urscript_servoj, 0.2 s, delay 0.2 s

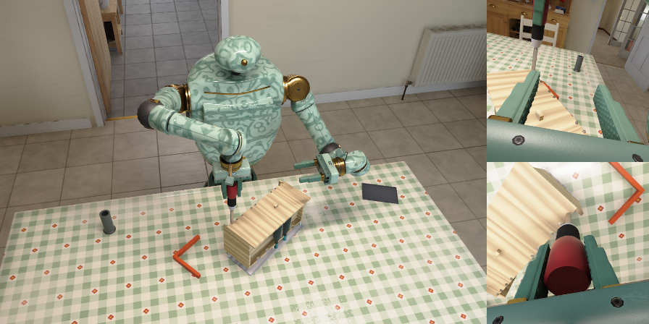R joints 127 19 -107 78 -98 105 21, 547 -94 328, 3 0 -100, 1 -100 0, 36. L joints 35 26 1 103 -101 106 -86, 470 160 305, 0 -100 -6, -100 0 -1, 60. Torso joints 282. Base. Camera 1487 -243 1318, -73 14 -67, 18 98 1
servoj([2.2122, 0.3300, -1.8716, 1.3694, -1.7123, 1.8410, 0.3712]) # right
rq_move(172) # right
servoj([0.6136, 0.4514, 0.0220, 1.8031, -1.7546, 1.8476, -1.4983]) # left
rq_move(115) # left
set_torso([0.282])
set_base([0.000, 0.000, 0.0000])

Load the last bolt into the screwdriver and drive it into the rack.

servoj([2.2028, 0.3299, -1.8737, 1.3676, -1.7106, 1.8382, 0.3710]) # right
rq_move(255) # right
servoj([0.6150, 0.4512, 0.0211, 1.8015, -1.7549, 1.8477, -1.4982]) # left
set_base([0.000, 0.000, -0.0003])
